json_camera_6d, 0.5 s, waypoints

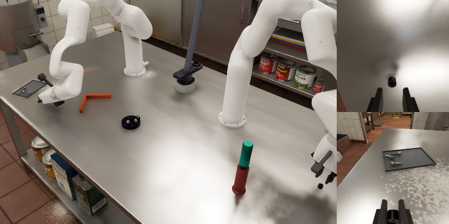R -598 -69 1496, -73 12 68, 55 -49 68, 16. L 535 212 1059, 0 81 59, -60 -47 65, 29. Camera 861, 0 -81 -59
{"right": {"position": [-0.598, -0.069, 1.496], "rotation": [-0.415, -0.862, -0.290, 0.549, -0.492, 0.676], "gripper": 0.016}, "left": {"position": [0.535, 0.212, 1.059], "rotation": [-0.802, 0.347, -0.486, -0.597, -0.473, 0.648], "gripper": 0.029}}

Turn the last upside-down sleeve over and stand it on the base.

{"right": {"position": [-0.543, -0.100, 1.444], "rotation": [-0.518, -0.834, -0.191, 0.553, -0.496, 0.670], "gripper": 0.012}, "left": {"position": [0.536, 0.212, 1.059], "rotation": [-0.802, 0.347, -0.487, -0.598, -0.473, 0.648], "gripper": 0.029}}
